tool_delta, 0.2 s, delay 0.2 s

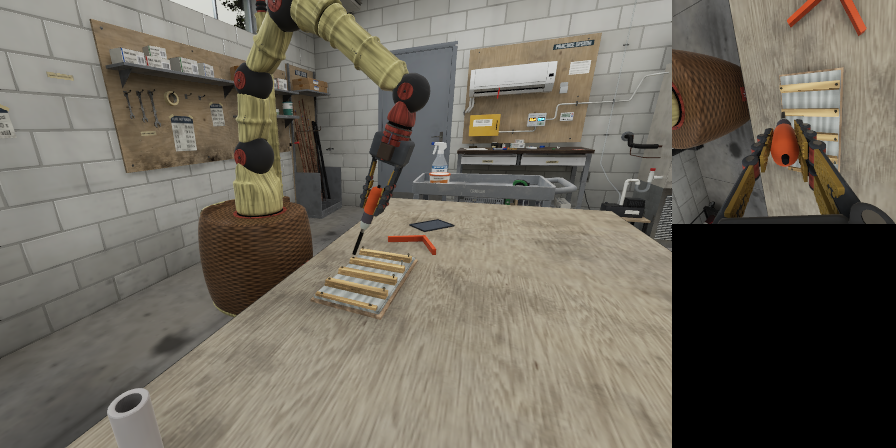R 90 187 777, -29 94 16, 82 33 -47, 33. Base. Camera 1141, -1 29 96, 100 3 0

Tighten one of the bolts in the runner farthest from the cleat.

R532461492476501500490 B500500500
